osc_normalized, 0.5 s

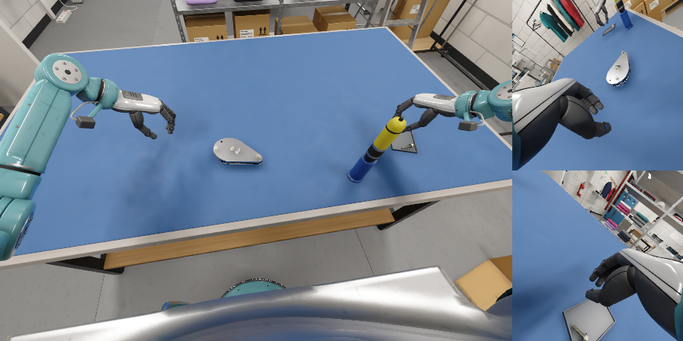R 542 -512 836, 11 18 -98, 94 31 16, 16, tips 15 31 124, 24 63 125, 6 62 125. L 589 199 863, -3 -4 -100, -38 93 -3, 30, tips 15 -25 125, 21 -69 126, 4 -70 125. Base. Head -8 58. Camera 157 -10 1294, 52 -7 -85, -14 -99 0

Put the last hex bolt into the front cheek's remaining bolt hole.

[-0.171, -0.391, -0.072, -0.234, 0.156, -0.165, 0.65, 0.000, 0.000, 0.000, 0.000, 0.000, 0.000, 0.000, 0.000, 0.000, 0.010, 0.010, 0.004, 0.034, -0.036, -0.028, 0.39, 0.000, 0.000, 0.000, 0.000, 0.000, 0.000, 0.000, 0.000, 0.000, 0.000, 0.000, 0.000, 0.000, 0.000]
